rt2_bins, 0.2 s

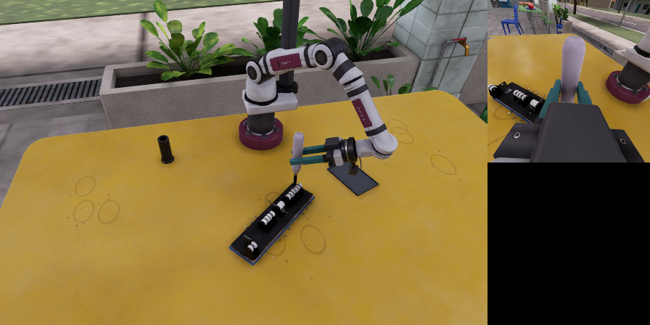R 318 32 166, -39 -85 -36, -91 42 -1, 30. Camera 1053 -237 860, -73 11 -68, 18 98 -2

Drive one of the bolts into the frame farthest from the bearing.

0 128 128 127 128 128 128 255
